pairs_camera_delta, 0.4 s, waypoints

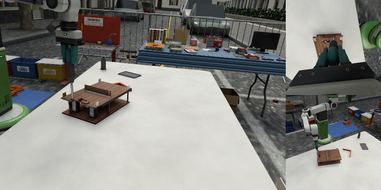R -306 -147 988, -7 94 34, -94 -17 29, 32. Base. Camera 1266, 7 -93 -36

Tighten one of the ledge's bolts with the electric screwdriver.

position x=-1 y=+6 z=+0 rotation rx=-0.6 ry=+0.0 rz=+0.5 grip=-32 | base forward=+0 left=+0 turn_left=+0.0
